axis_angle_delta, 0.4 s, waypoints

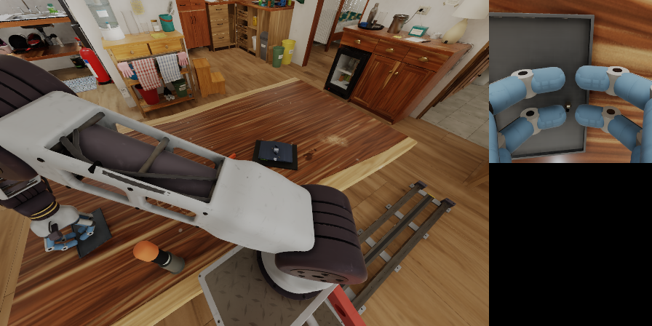R 728 521 778, -15 11 -98, -20 97 14, 7, tips 18 -11 130, 18 12 131, -18 11 131, -18 -12 131. Base. Head -34 50. Camera 279 147 1367, 53 -36 -77, -56 -83 0

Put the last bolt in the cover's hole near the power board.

position: 0.1 -0.1 -0.9; thumb: 0.0 0.0 0.0; index: 0.0 -0.1 0.0; middle: 0.0 0.0 0.0; ring: 0.0 0.1 0.0
